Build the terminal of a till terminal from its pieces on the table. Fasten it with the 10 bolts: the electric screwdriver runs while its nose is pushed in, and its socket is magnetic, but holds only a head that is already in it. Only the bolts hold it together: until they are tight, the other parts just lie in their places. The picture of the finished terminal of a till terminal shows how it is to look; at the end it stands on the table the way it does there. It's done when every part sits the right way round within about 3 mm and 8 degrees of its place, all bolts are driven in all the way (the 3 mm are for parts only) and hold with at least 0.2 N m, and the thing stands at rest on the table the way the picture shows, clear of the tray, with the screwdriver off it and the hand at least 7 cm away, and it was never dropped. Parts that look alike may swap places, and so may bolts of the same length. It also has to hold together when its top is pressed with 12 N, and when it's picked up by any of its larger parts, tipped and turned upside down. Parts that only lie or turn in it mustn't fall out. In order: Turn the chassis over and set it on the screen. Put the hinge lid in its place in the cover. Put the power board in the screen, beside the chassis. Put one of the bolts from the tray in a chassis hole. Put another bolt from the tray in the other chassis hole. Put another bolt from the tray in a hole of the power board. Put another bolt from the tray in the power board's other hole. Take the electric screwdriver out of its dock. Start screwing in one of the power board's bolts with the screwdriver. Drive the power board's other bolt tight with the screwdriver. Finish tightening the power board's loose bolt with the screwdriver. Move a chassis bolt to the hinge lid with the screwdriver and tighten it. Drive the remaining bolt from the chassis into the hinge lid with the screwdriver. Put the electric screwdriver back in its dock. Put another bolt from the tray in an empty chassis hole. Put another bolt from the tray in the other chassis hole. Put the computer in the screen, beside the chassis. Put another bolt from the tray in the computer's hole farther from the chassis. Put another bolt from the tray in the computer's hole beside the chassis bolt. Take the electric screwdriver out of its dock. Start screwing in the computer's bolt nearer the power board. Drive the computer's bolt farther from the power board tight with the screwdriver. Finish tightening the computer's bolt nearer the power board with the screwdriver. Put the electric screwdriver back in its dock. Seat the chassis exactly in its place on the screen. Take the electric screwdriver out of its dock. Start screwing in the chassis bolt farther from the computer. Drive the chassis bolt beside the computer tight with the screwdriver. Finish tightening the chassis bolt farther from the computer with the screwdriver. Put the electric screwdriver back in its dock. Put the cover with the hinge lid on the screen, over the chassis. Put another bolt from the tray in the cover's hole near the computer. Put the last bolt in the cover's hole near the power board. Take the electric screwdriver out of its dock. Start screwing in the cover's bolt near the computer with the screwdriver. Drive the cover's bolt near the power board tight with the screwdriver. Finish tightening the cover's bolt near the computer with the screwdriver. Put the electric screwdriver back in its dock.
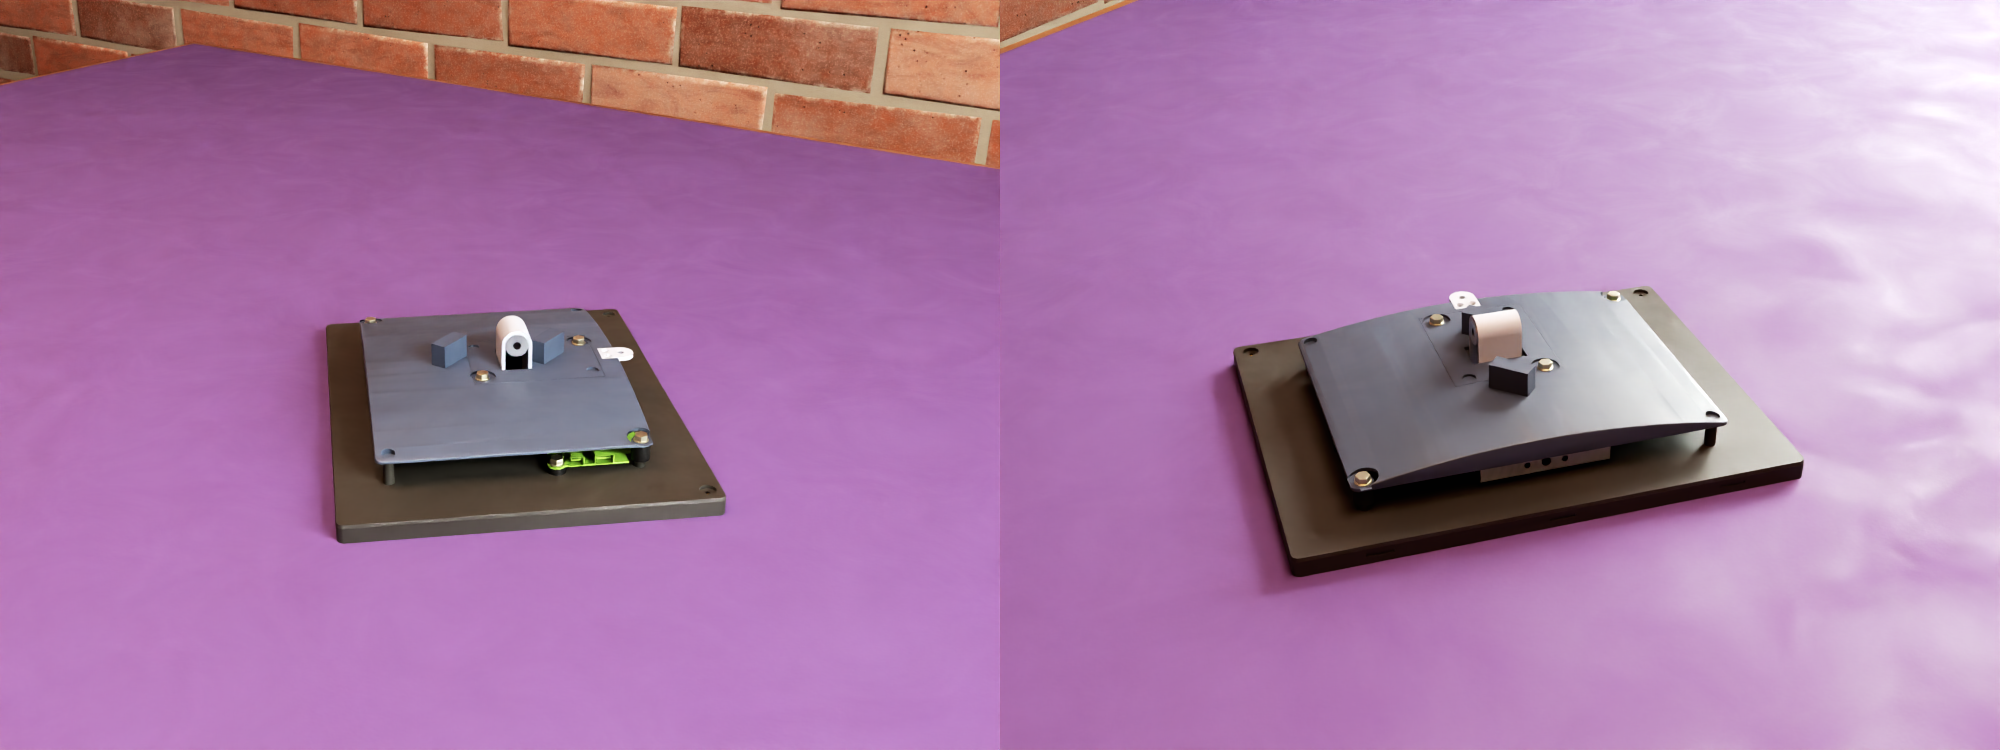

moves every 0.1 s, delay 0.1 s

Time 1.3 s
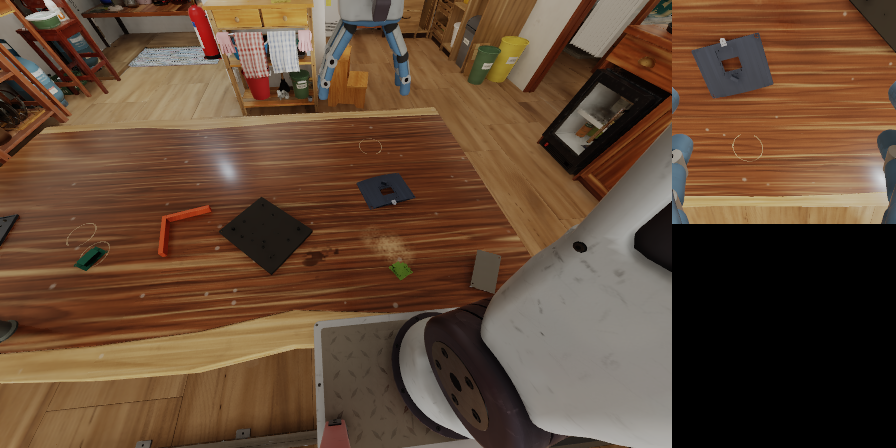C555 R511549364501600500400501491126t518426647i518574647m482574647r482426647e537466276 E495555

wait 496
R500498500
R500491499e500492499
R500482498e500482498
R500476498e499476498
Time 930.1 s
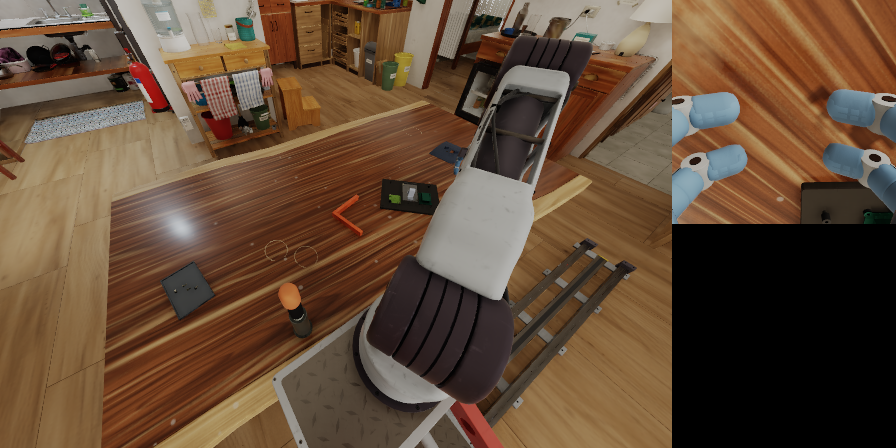C550 R623643429500600500482500402048t518468630i518532631m482532630r482468631e580533359 E466550

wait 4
R500496500
R499490500t500500501
R491484496500499500500t500503500i500496500m500496500r500504500
R478482490500498500500t500507500i500493500m500493500r500507500
R466484484500496500500t500510500i500490500m500490500r500510500
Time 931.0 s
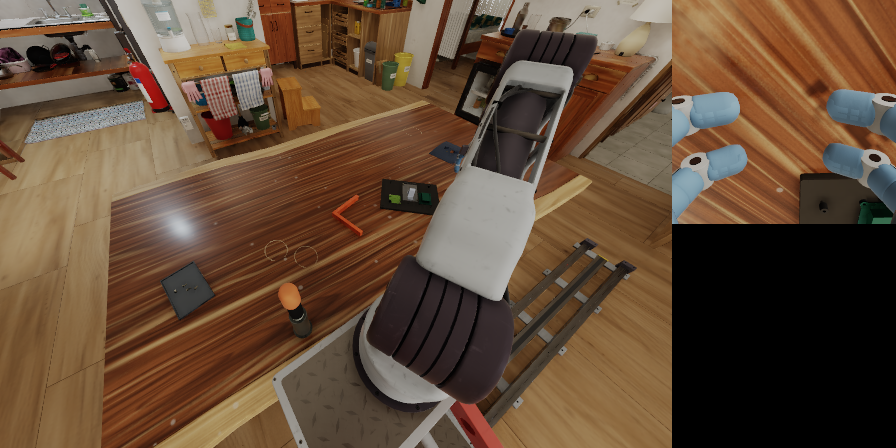C550 R621639428500600500482500402047t518469631i518531631m482532630r482469631e578530358 E466550

R458489482500492499500t500505500i500495500m500495500r500505500
R455493479499488499500t500503500i500495500m500495500r500505500
R453496478499484499500
R453498477499481499500t500501500
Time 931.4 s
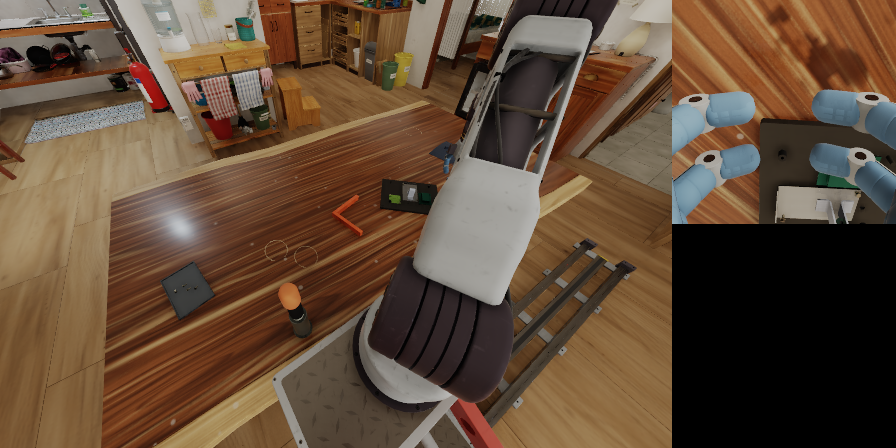C550 R605634421501600500493501400031t518477631i518523631m482523630r482477631e569515354 E466550

R452499479500479499500t500498500r500502500
R452500480500479499500t500502499i500494498m500494498r500506498
R452501479499479499500t500506497i500489495m500489495r500511495
R452501479499479499500t500508496i500488494m500488494r500511494
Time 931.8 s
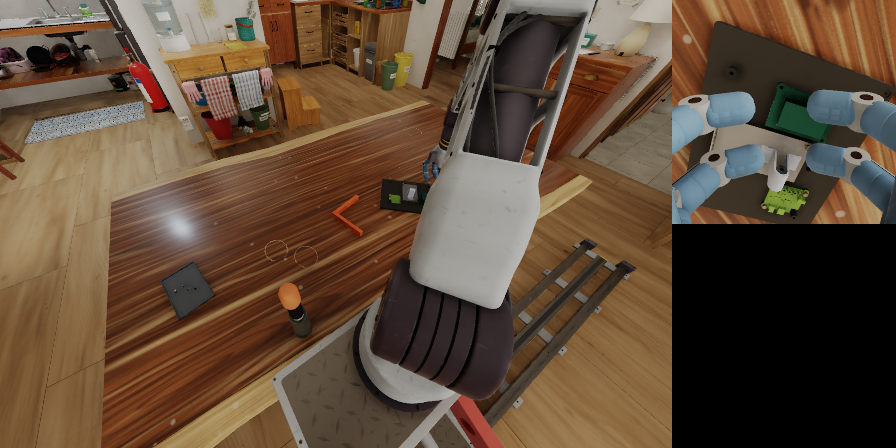C550 R583634411503600501526500403025t518478630i518519630m482519630r482482630e556502349 E466550

R451500480500479499500t500500501i500505502m500504502r500495502
R451500480500479499500i500509504r500491504
R452499479500479499500
R452499479500479499500
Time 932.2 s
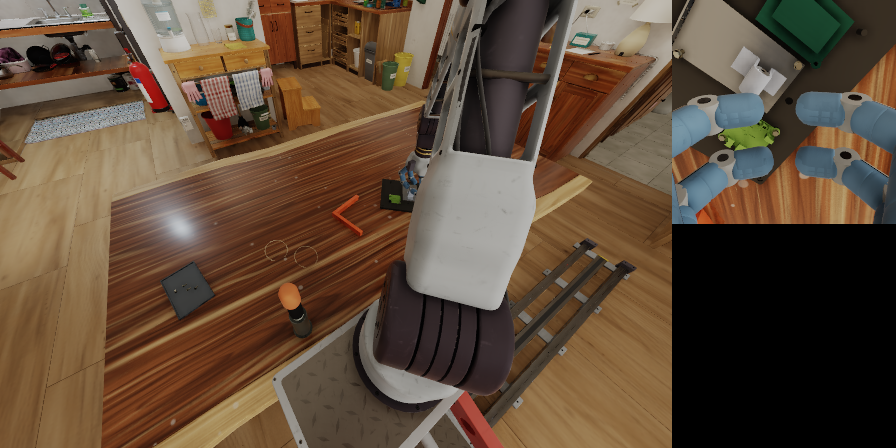C550 R565634404505600502551499414021t518481630i518517629m482517629r482483630e547496347 E466550

R451499478500479499500
R450500477499479499500m500501500
R450500477500479499500
R450501478500479499500
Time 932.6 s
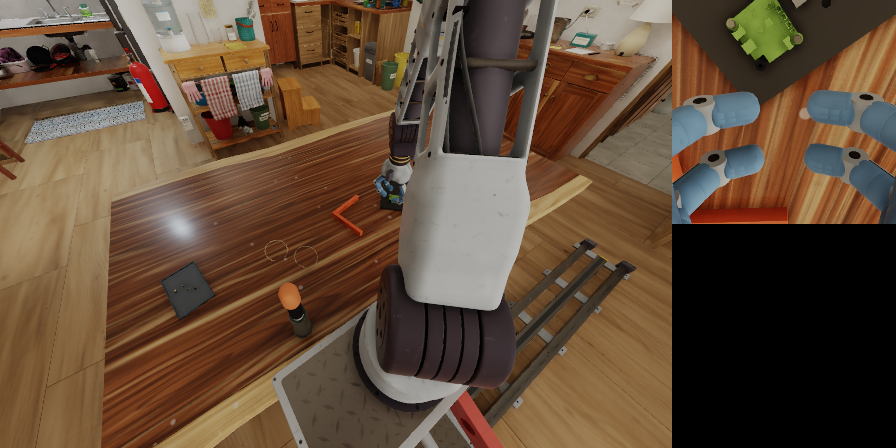C550 R542634393506600504577497436026t518479631i518521631m482520630r482479631e532490342 E466550

R450501479500479499500
R450501480500479499500
R450500480500479500500
R450499479500479500500
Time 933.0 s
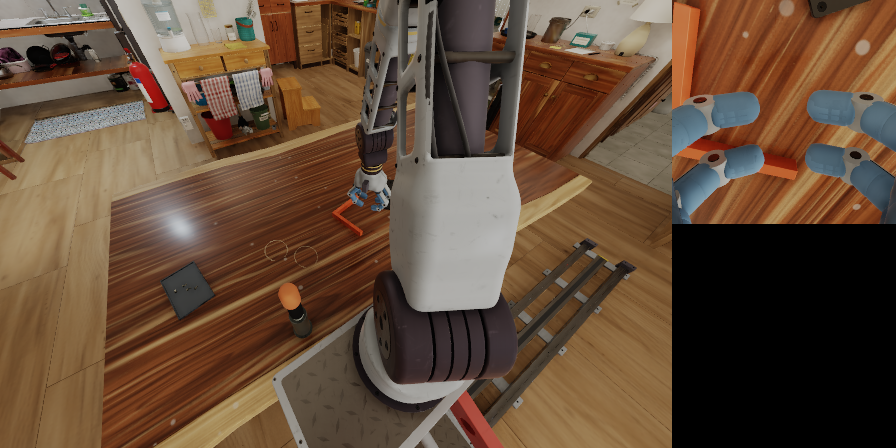C550 R521634385507600506593496463026t518479631i518521631m482521630r482479631e519487338 E466550

R449498478500478499500
R448498478500478499500
R449500477500479499500
R448502476500479500500
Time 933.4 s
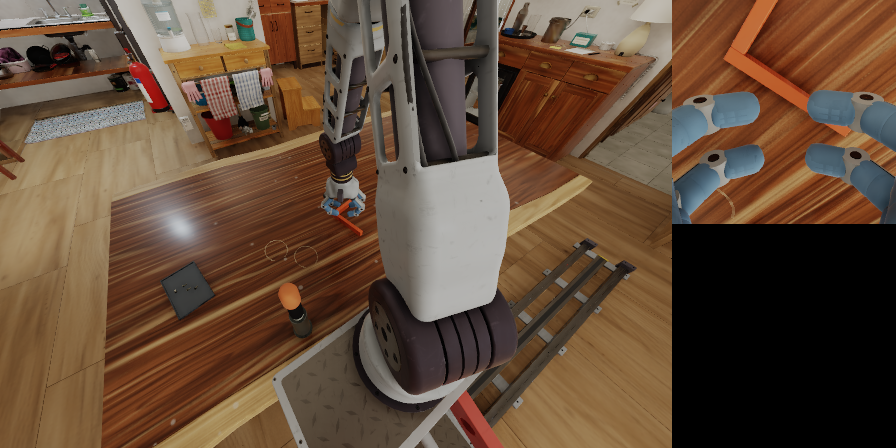C550 R499633376506599509600494493026t518479631i518521631m482521630r482479631e506485332 E466550

R446502475500479500500
R445500476500478500500
R445499477500478499500
R445499477500479500500
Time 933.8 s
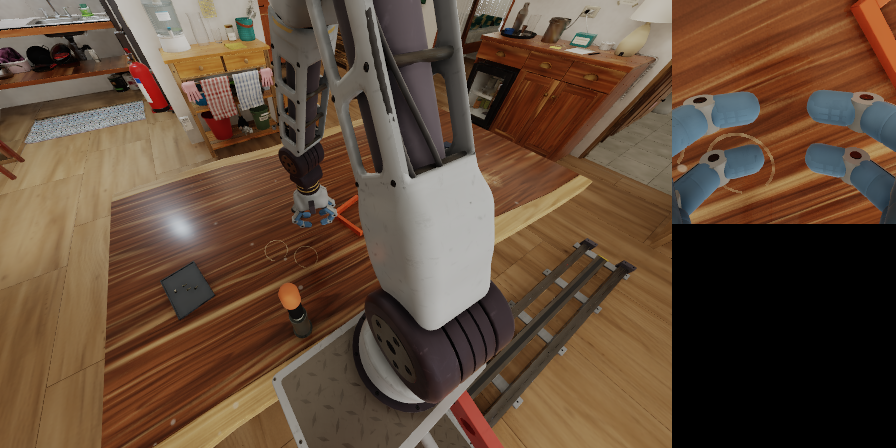C550 R477633366505599511597493524026t518479631i518521631m482521630r482479631e493485325 E466550

R445499476500479500500
R445499476500479500500
R446501476500478500500
R447502476500478500500
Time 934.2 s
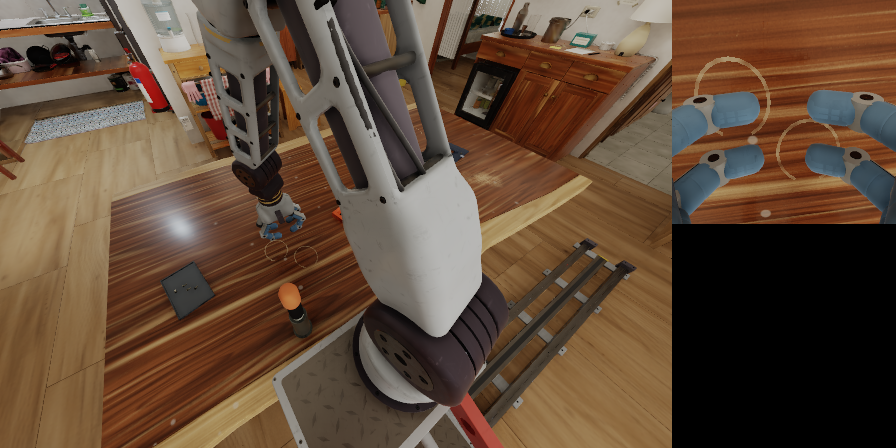C550 R453633356502599513585491553026t518479631i518521631m482521630r482479631e481487318 E466550

R447501476501478500500
R446500476501479500500
R447500476500479500500
R448500476500478499500
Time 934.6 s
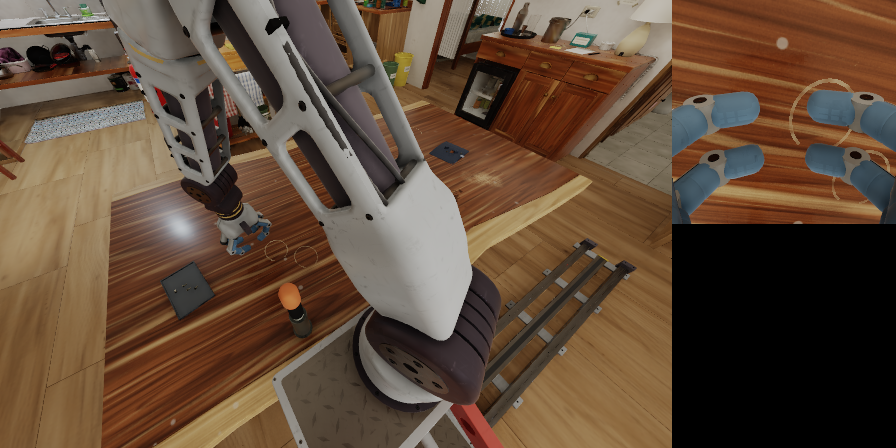C550 R431633346499599514564490576026t518479631i518521631m482521630r482479631e470490311 E466550

R448499475500478500500
R450499473501480500500
R452501473501482500500
R452506474500485500500
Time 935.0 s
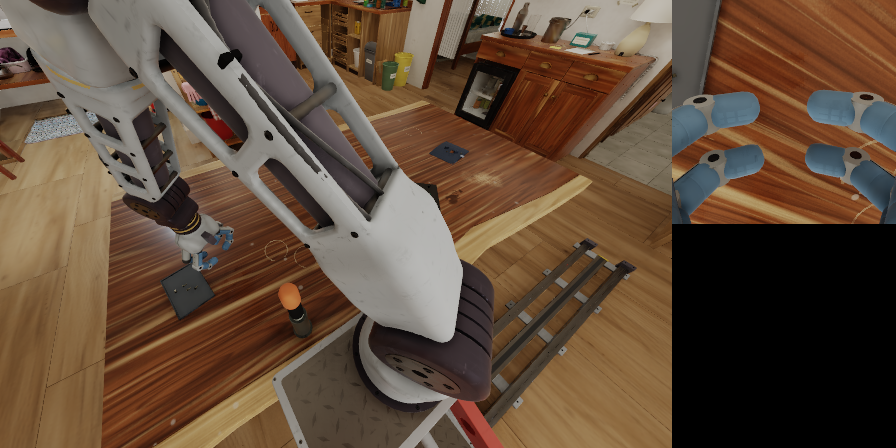C550 R410633335496599515538488592026t518479631i518521631m482521630r482479631e461495303 E466550

R452512474500489500500
R458520478500493500500
R469528485
R481529493499499501500
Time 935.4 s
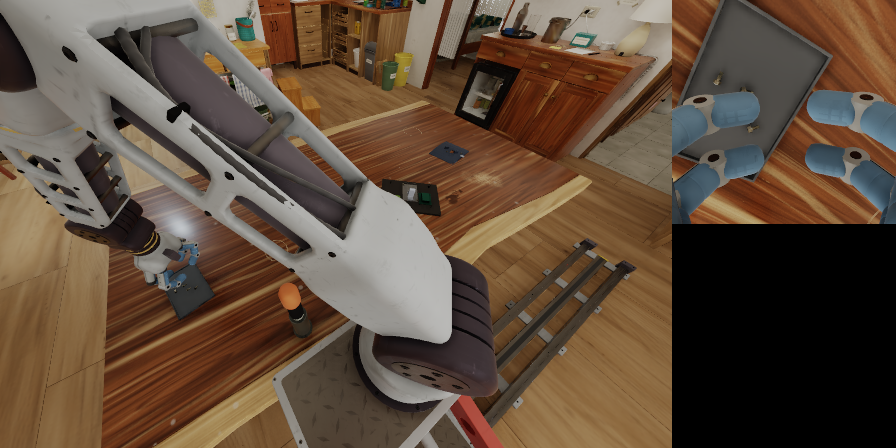C550 R393638327495599514525487596026t518479631i518521631m482521630r482479631e452502300 E466550

R492523497
R498513499
hold
hold
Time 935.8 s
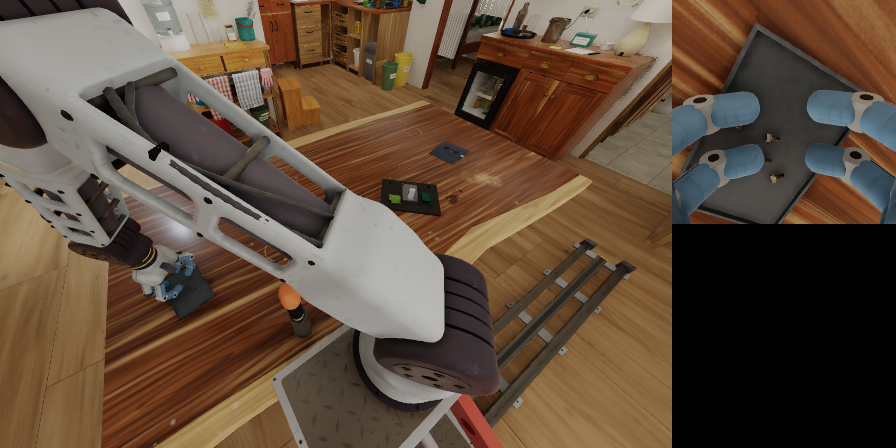C550 R388647324494599513524488596026t518479631i518521631m482521630r482479631e445510300 E466550

hold
hold
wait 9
R499502500
R498503500
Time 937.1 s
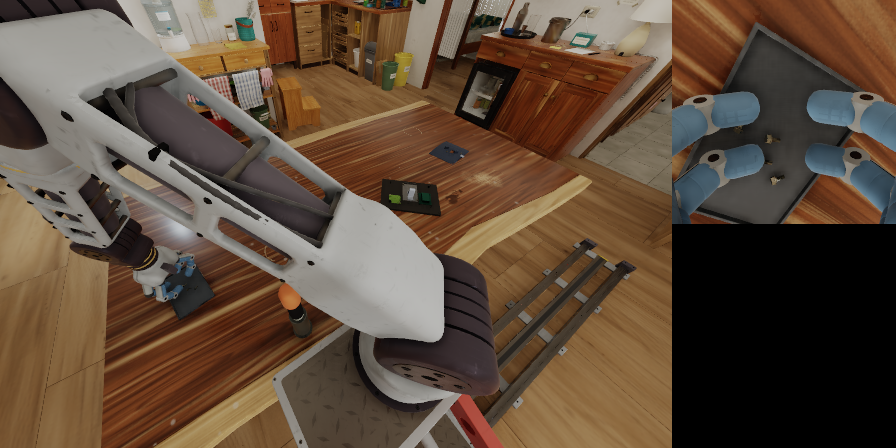C550 R388647324494599513524488596026t518479631i518521631m482521630r482479631e445509300 E466550

hold
hold
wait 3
R499500500
R498501500
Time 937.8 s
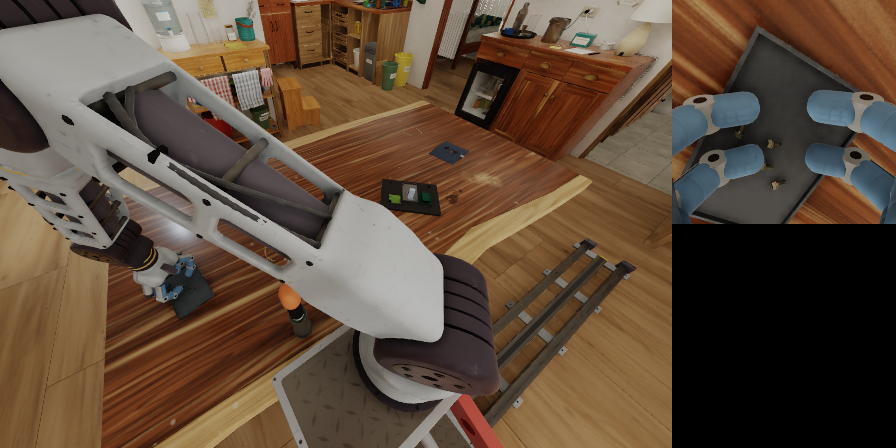C550 R387648324494599513524488596026t518479631i518521631m482521630r482479631e445510300 E466550

R499504500
R500506500
R500505500
hold
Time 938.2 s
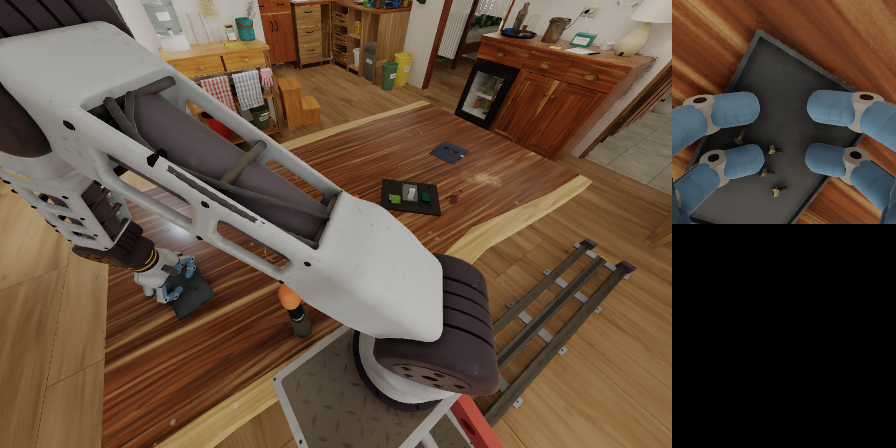C550 R387650324494599513524488596026t518479631i518521631m482521630r482479631e444511300 E466550

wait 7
R501501501
R501501502
R501501503
R501501504
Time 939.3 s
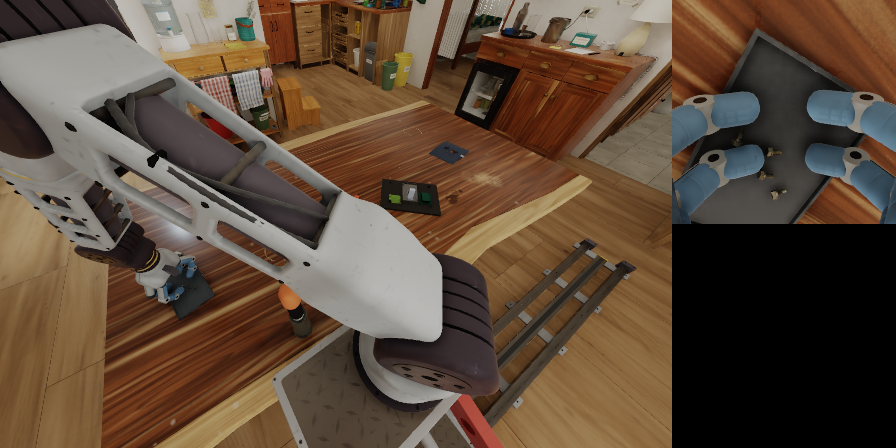C550 R387650325494599513524488596026t518479631i518521631m482521630r482479631e444512301 E466550

R502501505
R502500506
R502500507
R501500508
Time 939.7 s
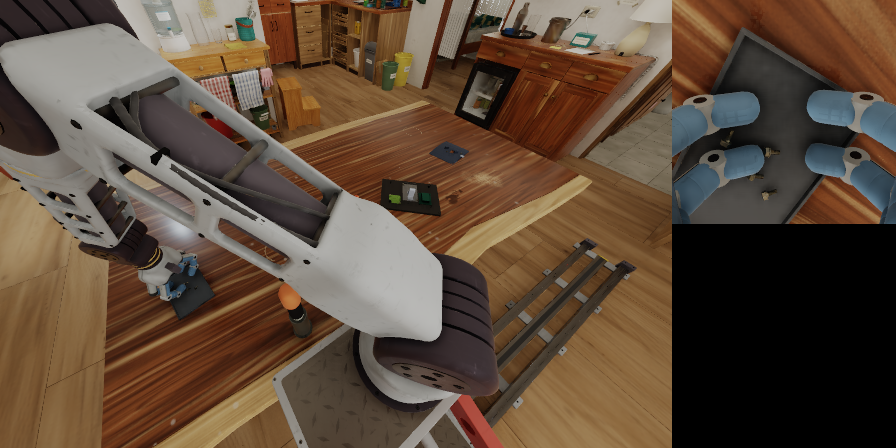C550 R388650327494599513524489596026t518479631i518521631m482521630r482479631e444512302 E466550

R502500507
R502499507
R502499507
R501499507
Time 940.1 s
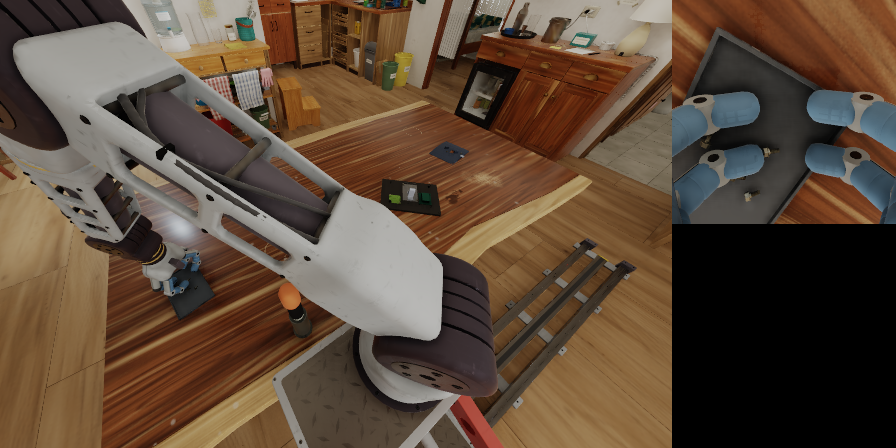C550 R388650330494599513524489596026t518479631i518521631m482521630r482479631e445512304 E466550

R501500506
R501500505
R500500503
R500498501
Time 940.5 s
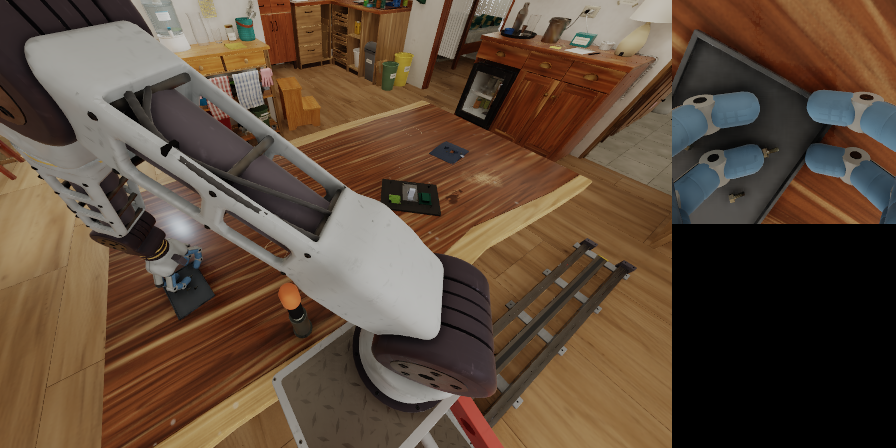C550 R389650332494599513524489596026t518479631i518521631m482521630r482479631e445512305 E466550

R500496500
R500492499
R500489498
R500487497
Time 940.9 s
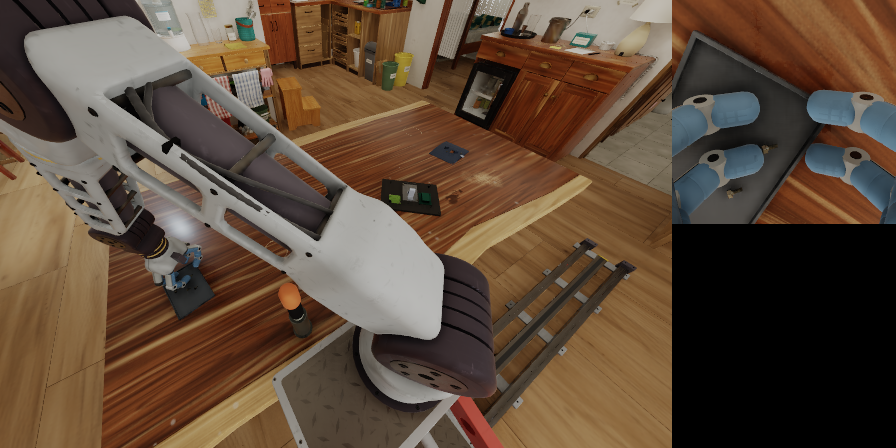C550 R389648332494599513524488596026t518479631i518521631m482521630r482479631e447510304 E466550

R499489498
R499493499
R500497500
hold
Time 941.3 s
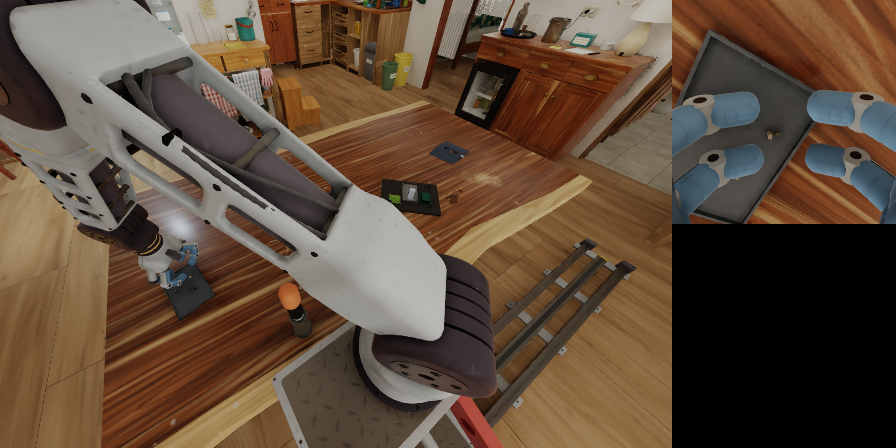C550 R389644332494599513524488596026t518479631i518521631m482521630r482479631e448508303 E466550

hold
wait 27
R500499498
R500498494
R501497491t500503500i500497500m500497500r500503500
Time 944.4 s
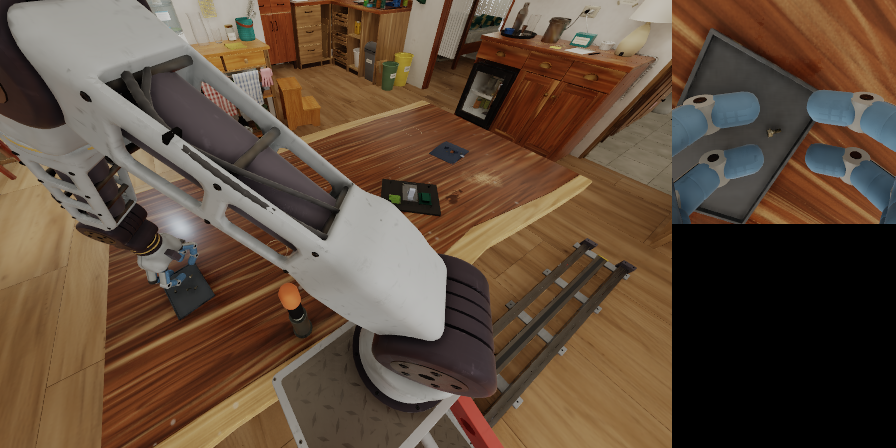C550 R389643331494599513524488596026t518479631i518521631m482521630r482479631e448507303 E466550

R501497491500499500500t500505500i500495500m500495500r500505500
R501497493500496499500i500495500r500505500
R501498493499491498500t500503500i500495500m500495500r500505500
R501499492497485498500t500502500i500495500m500495500r500505500
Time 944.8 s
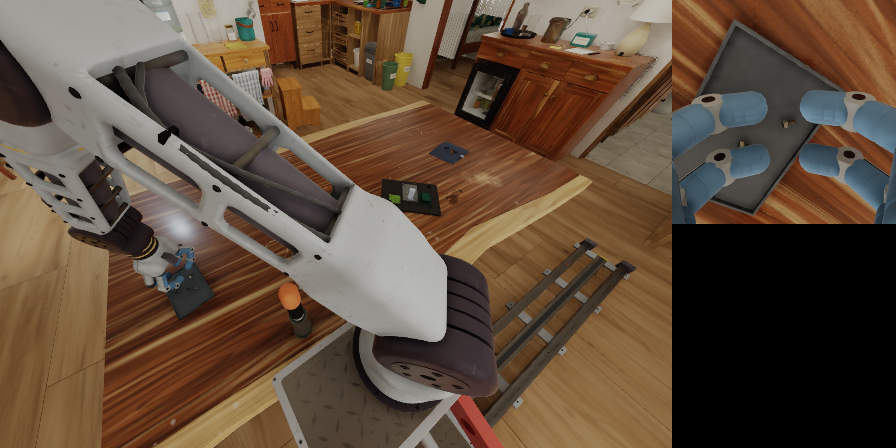C550 R389642327495599513518488598016t519484631i518516631m482516630r482484631e449506301 E466550

R500500490496477498500t500502500i500496500r500504500
R500499490495471498500t500503500
R501498488495466498500t500500499i500498499m500498499r500502499
R502498488495464499500t500504497i500493496m500493496r500508496
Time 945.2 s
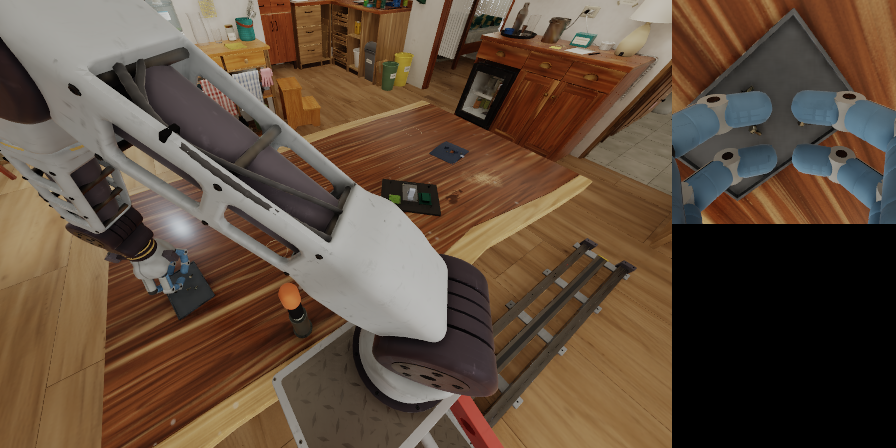C550 R389642323494600505485494599010t519487631i518512631m482512630r482488631e449506301 E466550

R502499488495463501500t500507496i500488493m500488493r500513493
R503499490495466502500i500489494m500489494
R504499492495470502500t500499503i500505504m500505504r500495503
R504500493496476502500t500497503i500508505m500506504
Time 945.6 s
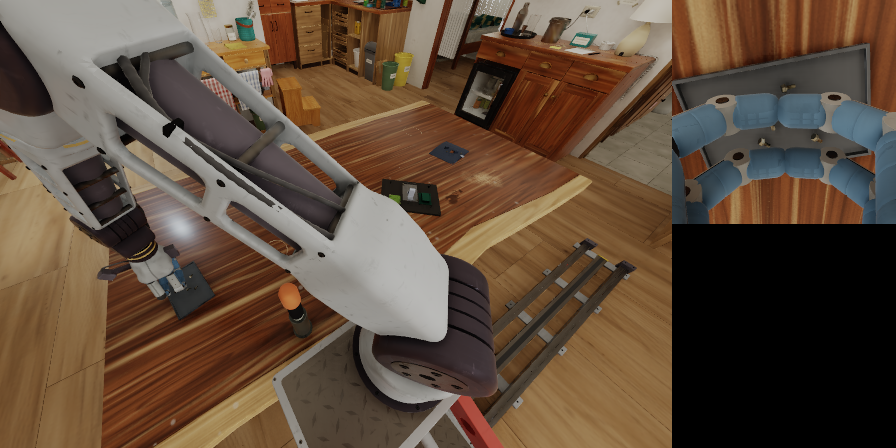C550 R391641318493600494435500576000t519491628i518505627m482507627r482494628e450504302 E466550

R502502494498484502500
R501504494499491502500
R501508495
R501510497
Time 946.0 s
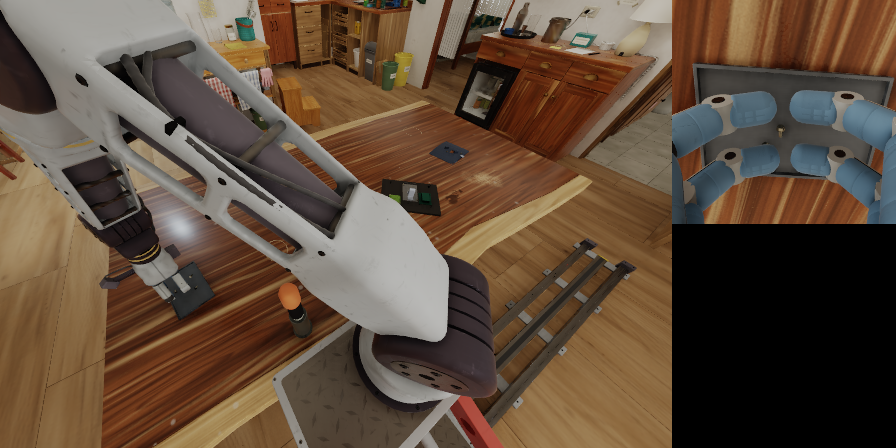C550 R391643315492599491424500565007t519489630i518512631m482512631r482489630e450505302 E466550

R500512498
R500511499
R500507500
hold
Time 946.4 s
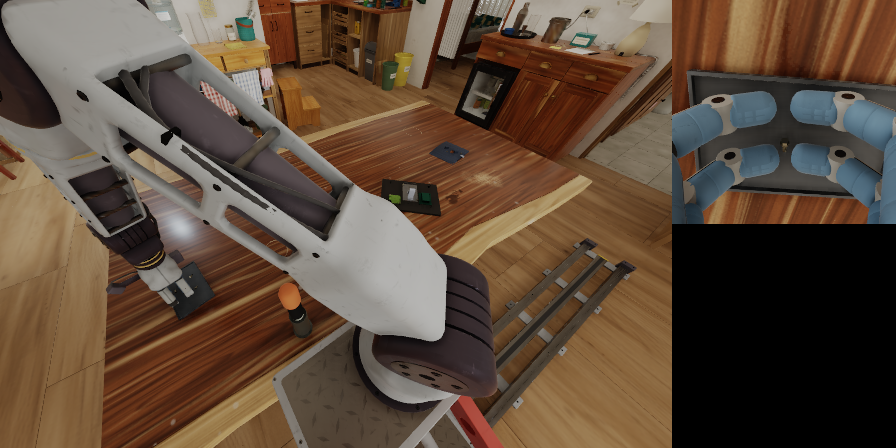C550 R391647315492599491424500565007t519489630i518512631m482512631r482489630e448507303 E466550

hold
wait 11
R500500500499501499500
R500500501498502499500
hold
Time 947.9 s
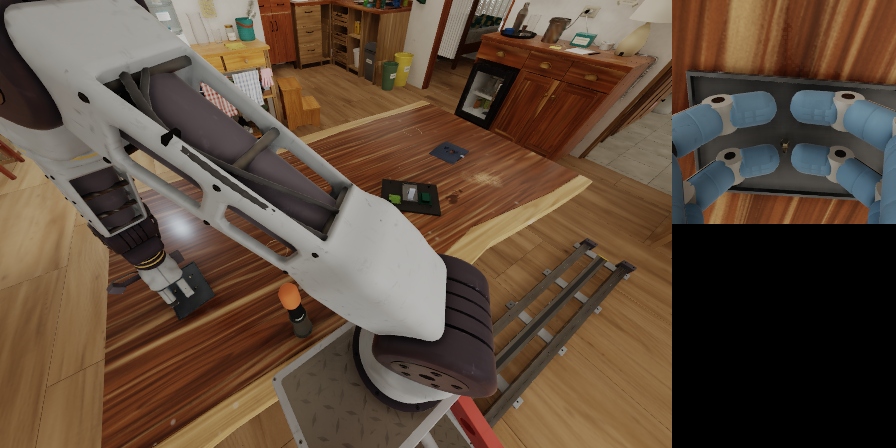C550 R391647315492599490425501566007t519489630i518512631m482512631r482489630e448508303 E466550

hold
hold
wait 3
R500502500
R500505500
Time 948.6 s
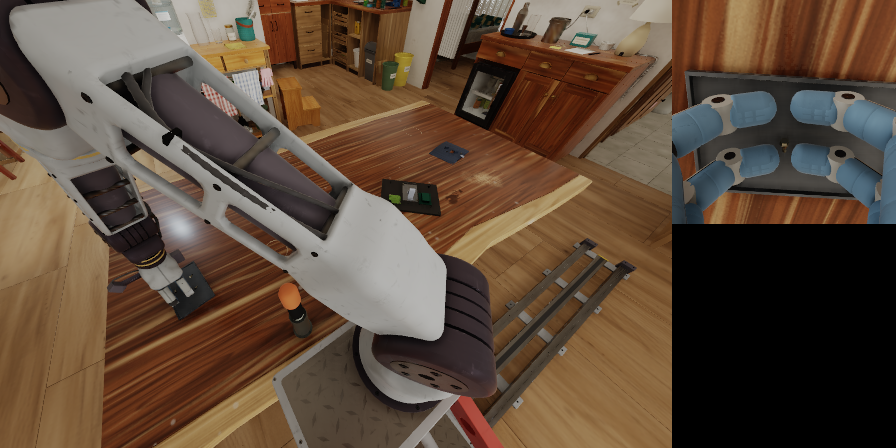C550 R391647315492599489425502566007t519489630i518512631m482512631r482489630e448508304 E466550

R500506500
R500504499
hold
hold
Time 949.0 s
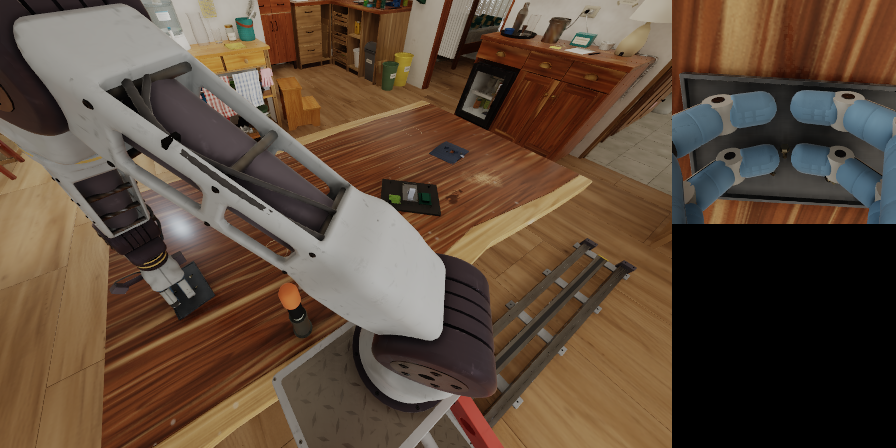C550 R391649315492599489425502566007t519489630i518512631m482512631r482489630e447509304 E466550

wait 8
R500501500
R500503501
R500504501
R500503500
hold
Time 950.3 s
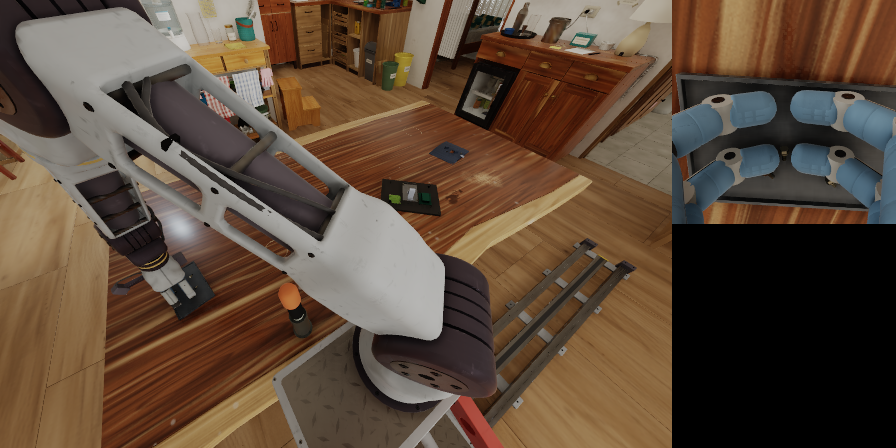C550 R391650315492599489425502566007t519489630i518512631m482512631r482489630e446510304 E466550

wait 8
Rt500501500i500499500m500499500r500501500
Rt500505500i500495500m500495500r500504500
Rr500505500
Rt500504500i500495500m500495500r500505500
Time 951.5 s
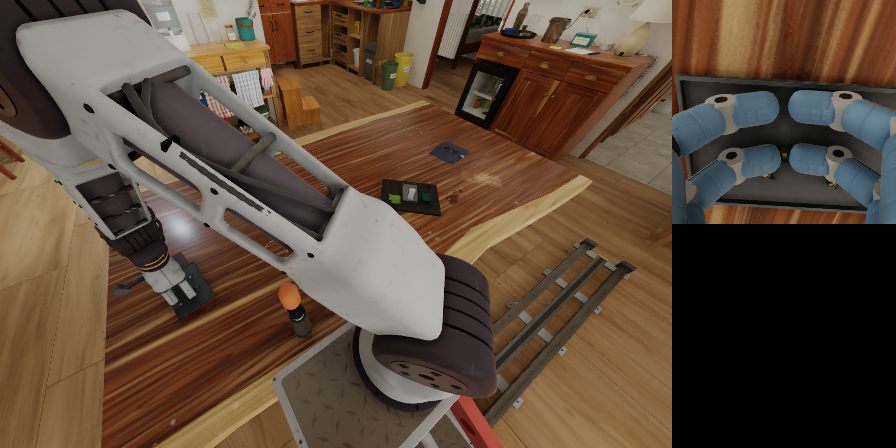C550 R391650315492599489425502566000t519492630i518509631m482509631r482491631e446510304 E466550

Ri500498500m500499500r500501500
R500501500t500500499i500497498m500496498r500504498
Rm500496497r500504497
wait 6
R500499500
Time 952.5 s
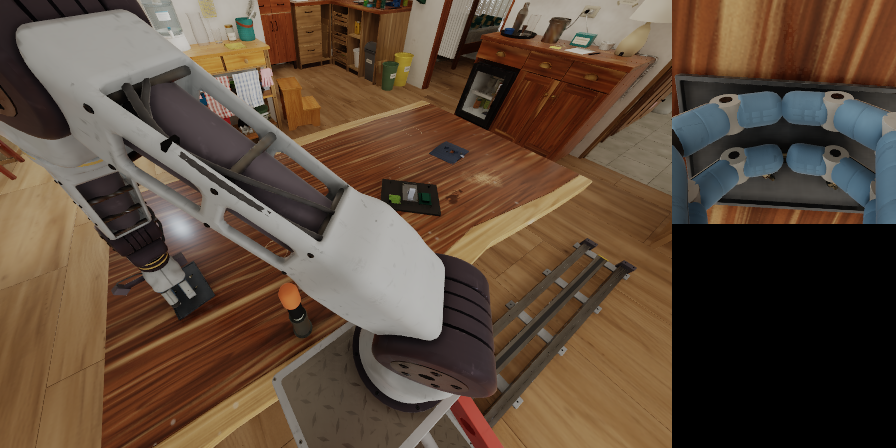C550 R391650315492599489425502566000t519493630i518506630m482509631r482491631e446510304 E466550

R500496499
R500493499
R500492500
R500493501e499493499
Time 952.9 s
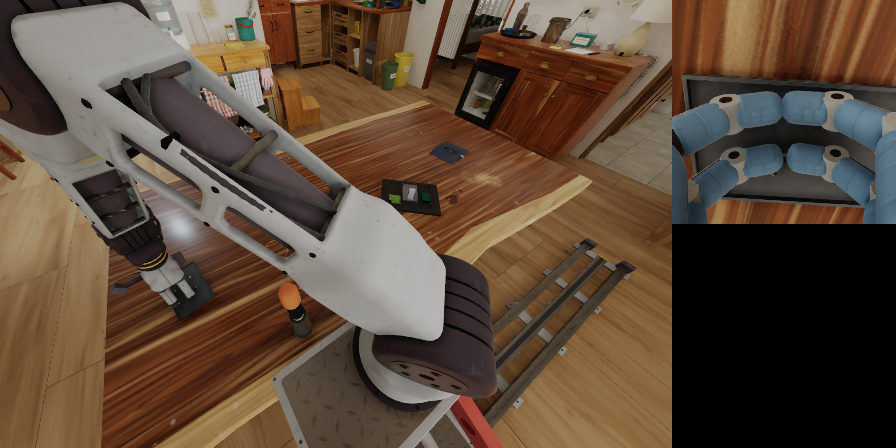C550 R391648315492599489425501566000t519493630i518506630m482509631r482491631e447508303 E466550

hold
R500498500
hold
hold
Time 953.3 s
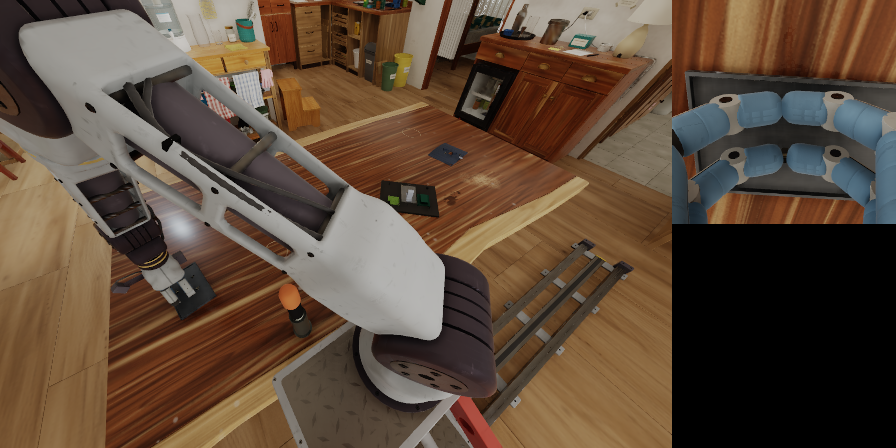C550 R391649316492599489425502566000t519493630i518506630m482509631r482491631e447510304 E466550

hold
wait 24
R500499500
R500494500
R501486501
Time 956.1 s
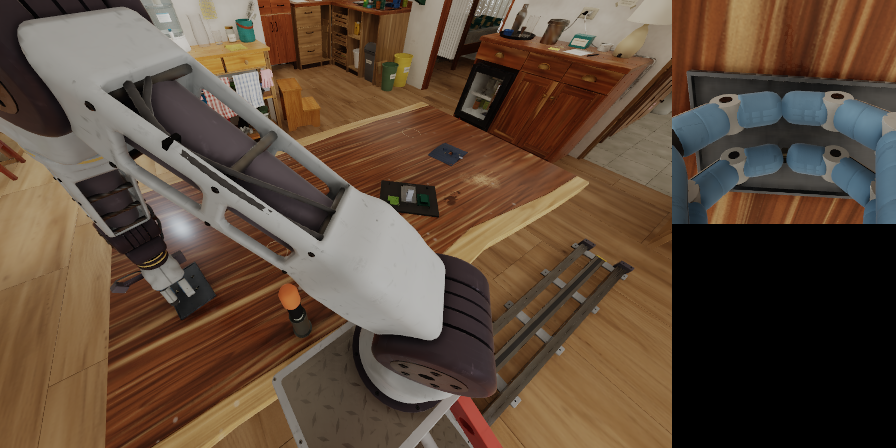C550 R391649316492599489425502566000t519493630i518506630m482509631r482491631e447509304 E466550

R507476504
R514471509499501499500
R523474514498503499500
R530484517497504498500
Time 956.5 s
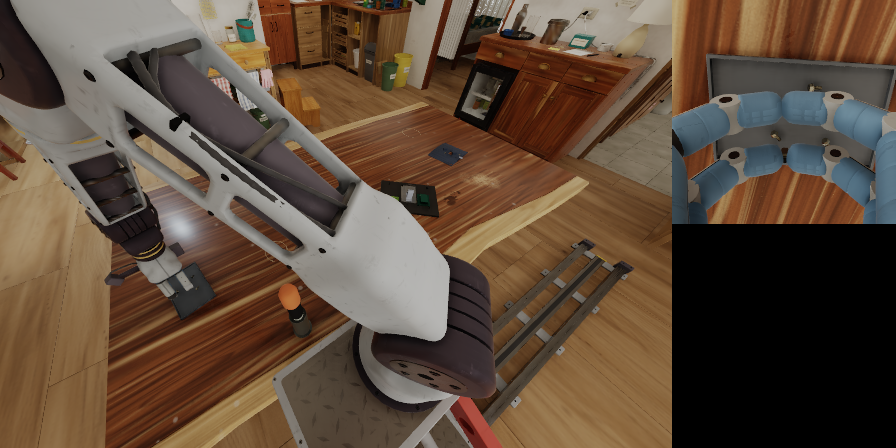C550 R394640318492599489426502567000t519493630i518506630m482509631r482491631e452503304 E466550

R534491519496505498500
R535495521494507497500
R536498521493508497500
R536500520493508498500
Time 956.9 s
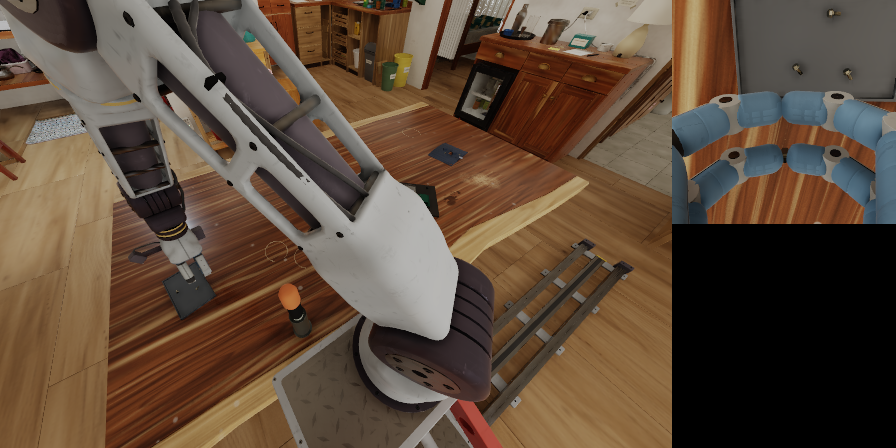C550 R409635326494598482432509573000t519493630i518506630m482509631r482491631e462497312 E466550

R536500520493508498500
R537500520493508499500
R537500520493508500500
R538499519493508500500
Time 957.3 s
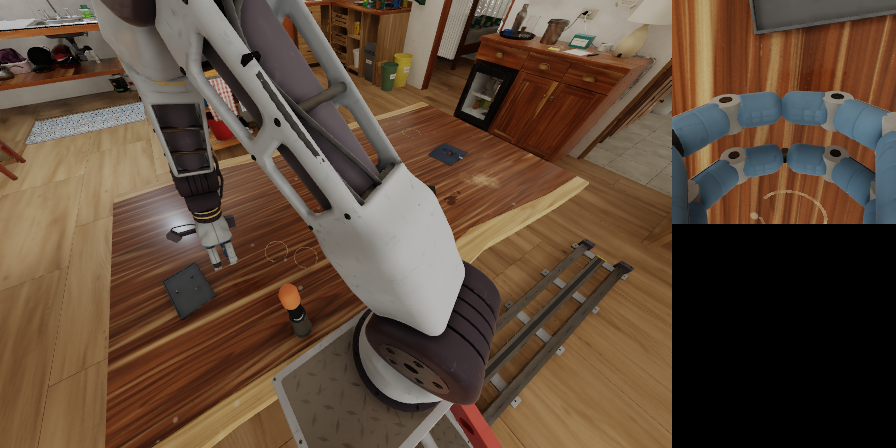C550 R425635334493596473441518579000t519493630i518506630m482509631r482491631e471495321 E466550

R537500520492508501500
R537500521492508502500
R538501522493508502500
R538500521493508502500
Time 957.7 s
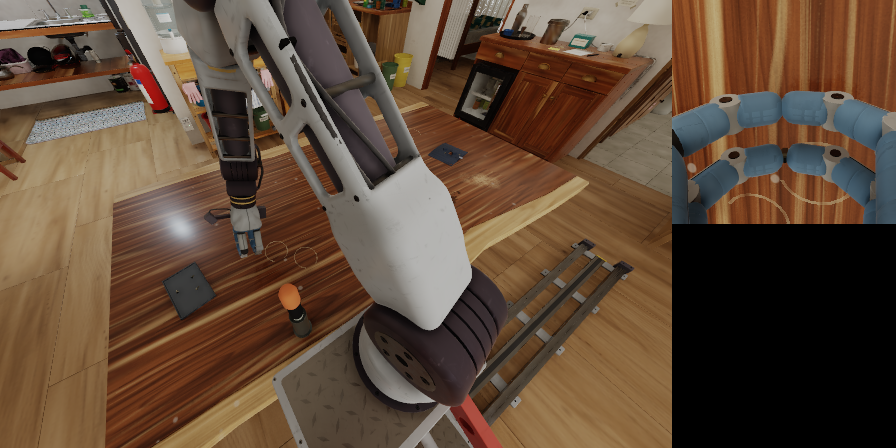C550 R438635341488593465449525583000t519493630i518506630m482509631r482491631e478495329 E466550

R538500522493508503500
R538499523493508504500
R538499522493508505500
R538499521494508505500
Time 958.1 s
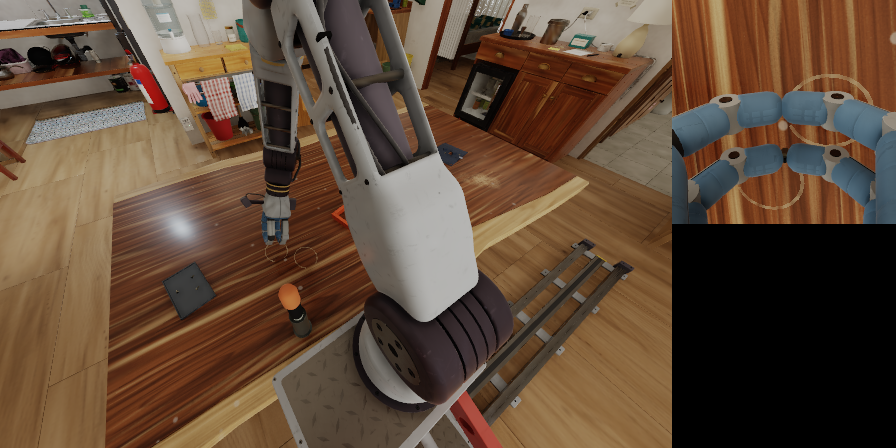C550 R454634350479588457458531585000t519493630i518506630m482509631r482491631e490496339 E466550

R538497521494508506500
R539496521494507507500
R539497520495507507500
R539499520496508507500
